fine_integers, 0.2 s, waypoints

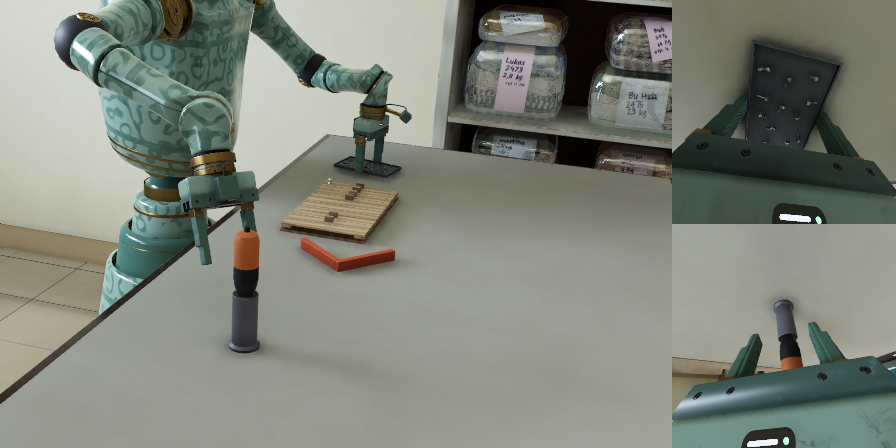R 438 -710 127, 33 -32 -89, 70 71 0, 66. L 437 241 18, -1 0 -100, -21 -98 0, 96. Base. Camera 902 -1881 643, -23 91 -34, 96 27 6
43825,-70973,12651,10175,24925,-2451,6559,43697,24094,1753,31214,-3333,-157,9571,0,0,0

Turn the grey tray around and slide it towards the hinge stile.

43809,-70987,12642,10174,24920,-2442,6559,43612,24118,2028,31210,-3378,-157,8562,0,-1,0
